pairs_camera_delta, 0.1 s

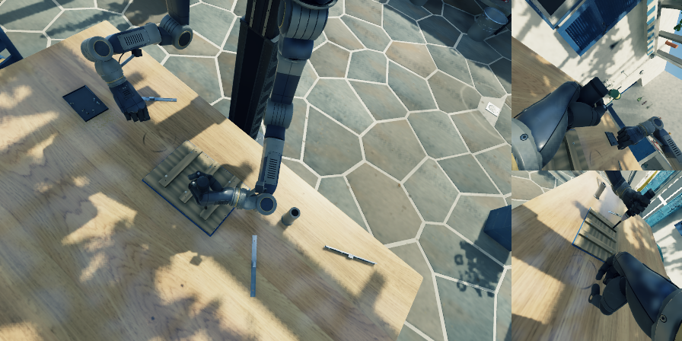R -405 -193 925, -17 42 89, 68 70 -20, 2, tips 18 35 107, 18 60 108, 6 44 74, -10 40 66, -21 39 59. L -187 9 757, -68 -72 14, 66 -53 52, 0, tips 36 -63 103, 20 -36 70, 5 -34 70, -9 -30 65, -21 -29 63. Base. Camera 907, 17 -42 -89

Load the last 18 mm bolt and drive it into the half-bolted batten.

R: position x=+0 y=+0 z=+0 grip=+1 thumb thumb_x=+0 thumb_y=-1 thumb_z=+0 index index_x=+0 index_y=+0 index_z=+0 middle middle_x=+0 middle_y=-1 middle_z=+0 ring ring_x=+0 ring_y=+0 ring_z=+0 little little_x=+0 little_y=+0 little_z=+0 | L: position x=-2 y=+3 z=-4 rotation rx=+1.4 ry=+0.6 rz=+0.0 thumb thumb_x=-2 thumb_y=-2 thumb_z=-1 index index_x=+1 index_y=-8 index_z=-14 middle middle_x=+0 middle_y=-10 middle_z=-10 ring ring_x=-1 ring_y=-11 ring_z=-10 little little_x=-1 little_y=-11 little_z=-16 | base forward=+0 left=+0 turn_left=+0.0
